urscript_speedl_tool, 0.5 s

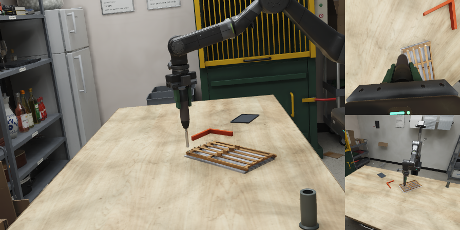R 6 341 1563, 0 100 -2, 88 1 47, 36. Base. Camera 1312, -3 24 97, 99 11 0

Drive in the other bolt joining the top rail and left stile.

speedl(in_tool([-0.014, 0.001, 0.009, 0.00, 0.00, 0.00]), a=5)
rq_move(194)
set_base([0.000, 0.000, 0.000])
